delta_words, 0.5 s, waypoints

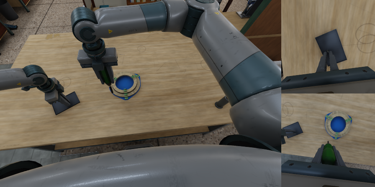R -151 450 332, -1 100 2, 99 1 11, 34. L -441 655 316, -1 100 -1, -37 0 93, 11. Camera 679, 0 86 50, 100 0 0

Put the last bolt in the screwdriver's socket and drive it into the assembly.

R up 1 close 10 L down 8 near 1 tipaway 0
